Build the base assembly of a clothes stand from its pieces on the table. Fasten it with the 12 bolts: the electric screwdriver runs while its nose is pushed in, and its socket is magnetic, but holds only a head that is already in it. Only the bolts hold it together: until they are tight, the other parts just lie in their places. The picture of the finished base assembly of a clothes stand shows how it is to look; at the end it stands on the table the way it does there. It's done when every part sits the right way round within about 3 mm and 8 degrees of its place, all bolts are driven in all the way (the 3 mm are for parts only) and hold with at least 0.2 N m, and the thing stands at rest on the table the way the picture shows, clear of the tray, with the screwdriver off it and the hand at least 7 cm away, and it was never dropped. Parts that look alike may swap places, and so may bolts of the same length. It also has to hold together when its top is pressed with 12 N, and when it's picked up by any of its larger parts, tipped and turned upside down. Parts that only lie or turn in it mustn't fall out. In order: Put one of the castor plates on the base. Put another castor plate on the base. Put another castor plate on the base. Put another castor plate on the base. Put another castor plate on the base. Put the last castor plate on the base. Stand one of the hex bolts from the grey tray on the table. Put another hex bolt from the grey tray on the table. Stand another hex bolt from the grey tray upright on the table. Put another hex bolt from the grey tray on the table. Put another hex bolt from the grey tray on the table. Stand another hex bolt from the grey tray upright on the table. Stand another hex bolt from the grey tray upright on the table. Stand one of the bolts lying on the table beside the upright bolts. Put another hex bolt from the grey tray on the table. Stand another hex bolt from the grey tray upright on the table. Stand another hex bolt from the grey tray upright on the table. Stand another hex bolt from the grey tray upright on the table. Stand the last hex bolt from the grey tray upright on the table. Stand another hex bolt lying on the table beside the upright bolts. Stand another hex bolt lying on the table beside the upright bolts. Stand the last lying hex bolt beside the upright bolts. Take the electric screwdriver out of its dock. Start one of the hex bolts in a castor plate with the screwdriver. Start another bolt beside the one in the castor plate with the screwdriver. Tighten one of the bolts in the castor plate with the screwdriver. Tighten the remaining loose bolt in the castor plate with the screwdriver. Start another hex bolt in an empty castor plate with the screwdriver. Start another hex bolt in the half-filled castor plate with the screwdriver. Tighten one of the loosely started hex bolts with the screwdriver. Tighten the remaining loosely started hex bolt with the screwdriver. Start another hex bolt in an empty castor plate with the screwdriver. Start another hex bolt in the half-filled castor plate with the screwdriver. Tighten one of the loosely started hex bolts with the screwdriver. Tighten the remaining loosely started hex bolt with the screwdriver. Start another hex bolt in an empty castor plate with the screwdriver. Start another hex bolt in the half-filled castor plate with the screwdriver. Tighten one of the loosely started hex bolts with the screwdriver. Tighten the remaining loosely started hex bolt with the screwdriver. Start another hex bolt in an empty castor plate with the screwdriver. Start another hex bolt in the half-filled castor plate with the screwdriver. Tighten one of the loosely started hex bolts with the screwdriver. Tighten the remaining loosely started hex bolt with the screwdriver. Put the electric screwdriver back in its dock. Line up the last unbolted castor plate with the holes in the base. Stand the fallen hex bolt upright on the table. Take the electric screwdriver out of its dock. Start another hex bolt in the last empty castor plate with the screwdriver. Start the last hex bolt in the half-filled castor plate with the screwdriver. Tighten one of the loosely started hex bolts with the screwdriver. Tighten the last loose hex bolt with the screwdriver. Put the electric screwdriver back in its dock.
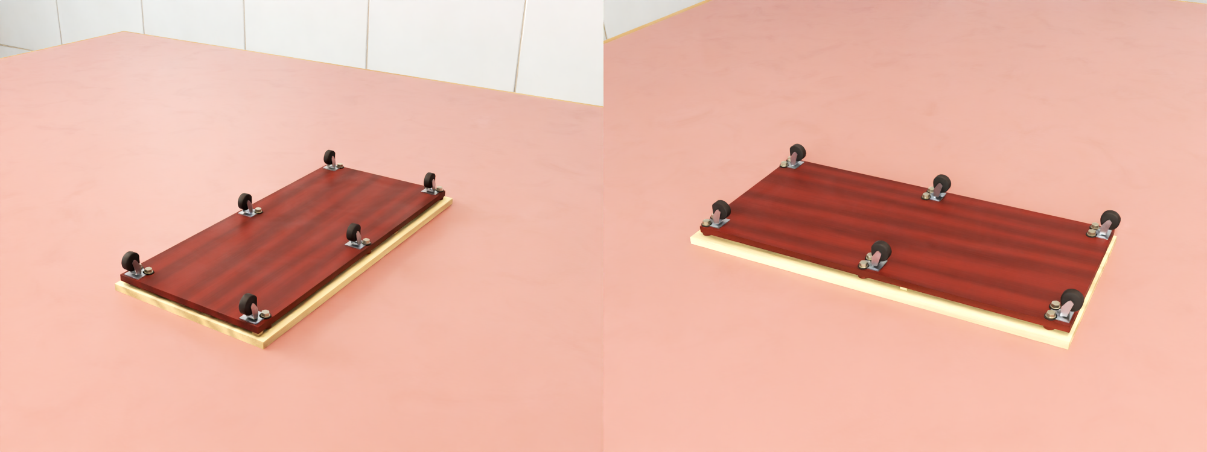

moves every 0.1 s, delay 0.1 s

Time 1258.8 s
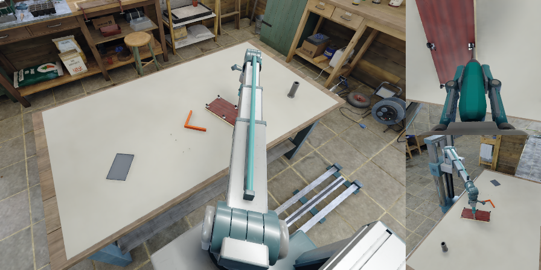C552 R558689475495600503567502574028e556631449

hold
hold
hold
hold
hold
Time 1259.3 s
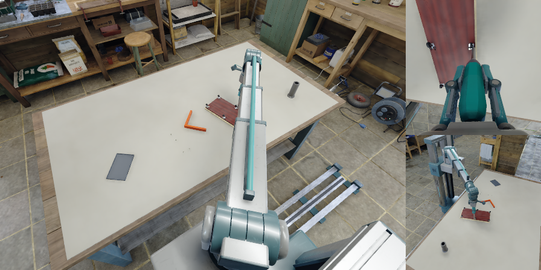C552 R558689475495600503567501574028e556631449

hold
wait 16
R500501500
R502499500500500501500
R504498499501500503500
R508500499501500506500
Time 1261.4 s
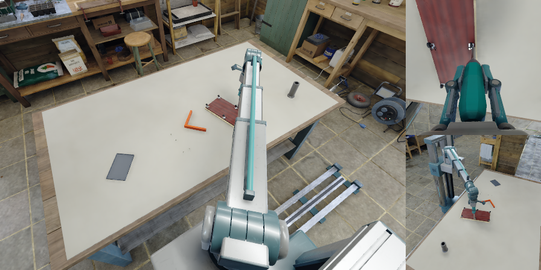C552 R558689475494600503567502574028e557631449

R511501501499500510500
R514502503497499512500
R516502502497499514500
R515502501499499514500
R515503499501500514500
